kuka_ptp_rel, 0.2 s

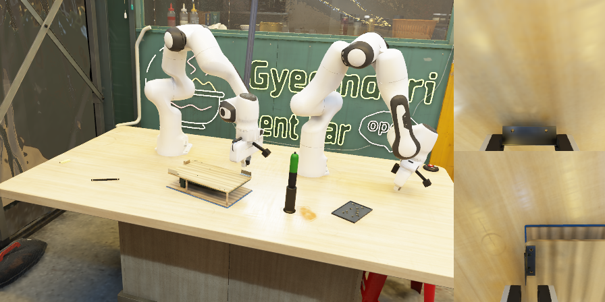R joints 45 22 12 123 -5 36 -12, 363 120 124, -3 1 -100, 95 -30 -3, 16. L joints -42 26 -33 144 26 32 -26, 124 748 25, -8 -25 -97, 95 -30 0, 49. Camera 1814 463 717, -90 -27 -34, -29 96 3

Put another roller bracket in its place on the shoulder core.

R: PTP_REL {A1 -3.77, A2 0.03, A3 1.81, A4 -2.03, A5 5.57, A6 3.21, A7 -4.21}
L: PTP_REL {A1 1.82, A2 -3.46, A3 -2.04, A4 1.18, A5 -3.13, A6 1.89, A7 0.44}
L: GRIP(45.0)
